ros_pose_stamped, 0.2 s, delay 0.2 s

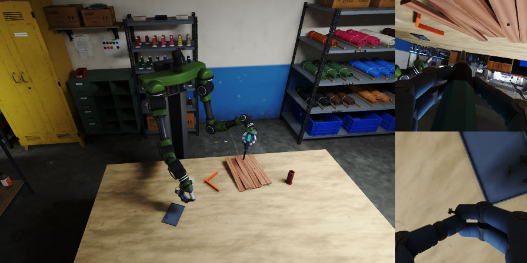R 733 -391 848, 22 -11 -97, -93 -31 -18, 0, tips 0 -3 128, 12 3 130, -12 3 130. L 594 247 923, 50 -80 -33, 82 56 -11, 18, tips 0 18 145, 12 -17 146, -12 -17 146. Base. Camera 1522 -848 2000, -68 47 -57, 57 82 -1
right_pose: {position: {x: 0.7332, y: -0.3906, z: 0.8483}, orientation: {x: -0.800, y: 0.587, z: -0.122, w: 0.020}}
right_gripper: {position: 0.0000}
right_thumb: {thumb_x: 0.0000, thumb_y: -0.0031, thumb_z: 0.1278}
right_index: {index_x: 0.0115, index_y: 0.0027, index_z: 0.1300}
right_middle: {middle_x: -0.0115, middle_y: 0.0027, middle_z: 0.1300}
left_pose: {position: {x: 0.5938, y: 0.2469, z: 0.9234}, orientation: {x: 0.351, y: 0.738, z: -0.308, w: 0.488}}
left_gripper: {position: 0.0184}
left_thumb: {thumb_x: 0.0000, thumb_y: 0.0184, thumb_z: 0.1445}
left_index: {index_x: 0.0115, index_y: -0.0174, index_z: 0.1463}
left_middle: {middle_x: -0.0115, middle_y: -0.0166, middle_z: 0.1457}
base: {forward: 0.0000, left: 0.0000, turn_left: 0.000}

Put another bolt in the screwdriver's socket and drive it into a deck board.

right_pose: {position: {x: 0.7235, y: -0.2970, z: 0.8730}, orientation: {x: -0.890, y: 0.401, z: -0.215, w: 0.033}}
right_thumb: {thumb_x: 0.0000, thumb_y: -0.0002, thumb_z: 0.1259}
right_index: {index_x: 0.0115, index_y: -0.0011, index_z: 0.1279}
right_middle: {middle_x: -0.0115, middle_y: -0.0003, middle_z: 0.1280}
left_pose: {position: {x: 0.5957, y: 0.2381, z: 0.9616}, orientation: {x: 0.377, y: 0.729, z: -0.290, w: 0.492}}
left_gripper: {position: 0.0037}
left_thumb: {thumb_x: 0.0000, thumb_y: -0.0039, thumb_z: 0.1352}
left_index: {index_x: 0.0115, index_y: 0.0040, index_z: 0.1367}
left_middle: {middle_x: -0.0115, middle_y: 0.0037, middle_z: 0.1363}
base: {forward: 0.0001, left: 0.0001, turn_left: 0.000}
